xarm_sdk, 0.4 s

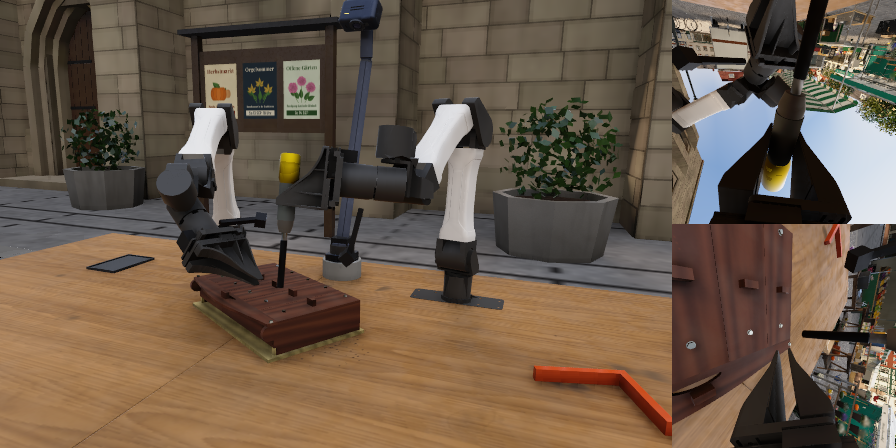R 423 2 116, 25 75 -62, 12 61 78, 12. L 421 59 253, 35 -93 9, 93 36 10, 29. Camera 1119 433 368, -91 -37 -19, -38 93 1
right.set_servo_cartesian([422.8, 2.1, 115.7, 128.1, 3.5, 164.5])
right.set_gripper_position(135)
left.set_servo_cartesian([420.8, 59.4, 253.2, 48.0, 82.4, -20.9])
left.set_gripper_position(328)

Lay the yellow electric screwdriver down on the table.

right.set_servo_cartesian([420.8, 1.2, 115.8, 128.7, 2.8, 164.5])
left.set_servo_cartesian([421.2, 61.6, 250.6, 56.6, 82.5, -11.8])
left.set_gripper_position(276)
